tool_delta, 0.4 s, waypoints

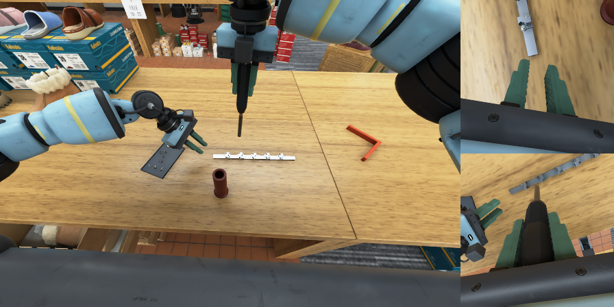R 31 211 358, -1 100 -1, 98 1 -22, 27. L -101 422 348, 56 83 -2, -41 26 -88, 20. Base. Camera 1253, 0 80 60, 100 0 0

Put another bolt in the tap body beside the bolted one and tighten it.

R500500500500500500473 L466541460484481553495 B500500500
